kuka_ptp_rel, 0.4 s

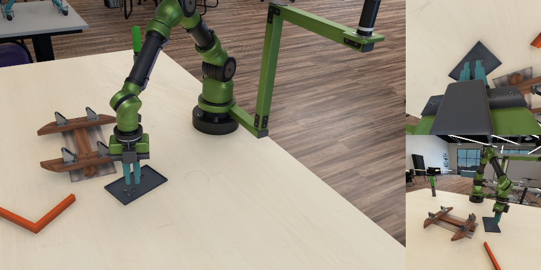R joints -23 36 11 95 -24 59 -48, 390 234 56, 0 0 -100, 94 -34 0, 13. Camera 602 977 674, -42 -74 -54, -88 47 3

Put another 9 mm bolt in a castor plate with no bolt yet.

PTP_REL {A1 0.88, A2 0.75, A3 -0.37, A4 3.52, A5 1.05, A6 -5.12, A7 1.82}
